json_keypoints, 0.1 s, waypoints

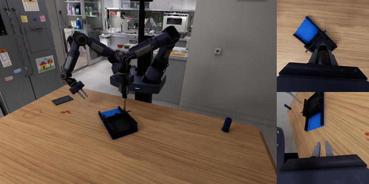R 410 -293 94, 4 75 -66, 71 -48 -51, 16. L 468 85 245, 0 0 -100, 1 100 0, 32. Base. Camera 1300 501 723, -83 -32 -46, -37 93 3
{"right": {"points": [405.9, -383.2, 173.2, 397.5, -284.6, 103.0, 422.9, -301.9, 84.7]}, "left": {"points": [467.3, 85.5, 364.8, 468.0, 110.8, 244.7, 467.6, 59.1, 244.9]}, "base": [0.0, 0.0, 0.000]}

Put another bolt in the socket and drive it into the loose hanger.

{"right": {"points": [382.6, -438.7, 186.6, 381.4, -371.4, 86.1, 391.4, -397.8, 73.0]}, "left": {"points": [471.1, 105.4, 354.3, 471.2, 126.1, 234.2, 470.5, 84.3, 234.3]}, "base": [0.2, 0.4, -0.001]}
